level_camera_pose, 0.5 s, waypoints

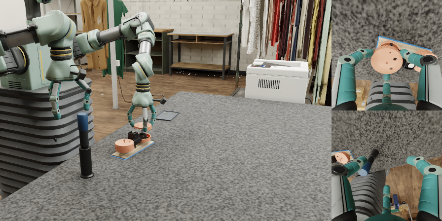R -299 287 947, 0 100 1, -93 0 -36, 100, tips 0 -58 146, 50 29 147, -50 29 146. L -96 471 1312, -2 100 -1, 23 -1 -97, 69, tips 0 42 146, 36 -21 146, -37 -21 147. Base. Camera 555, 0 30 96, 100 0 0
R425572487500600501407500464100t500500500i500500500m500500500 L476618578498600499523499403069t500500500i500500500m500500500 B500500500

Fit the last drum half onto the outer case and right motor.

R425572487500600500407500464100 L476620578499600500523500403054t500483496i481512494m520512494
